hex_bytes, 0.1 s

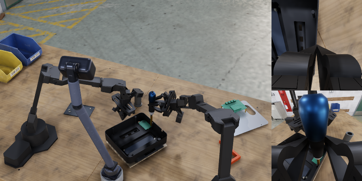R 57 1082 1237, -89 32 32, 34 -2 94, 29. L -82 1182 1244, -2 100 1, -59 -1 81, 0. Camera 1282, -1 63 78, 100 2 0

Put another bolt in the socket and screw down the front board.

8008008007FE80080EA1A800800800800800800FFF
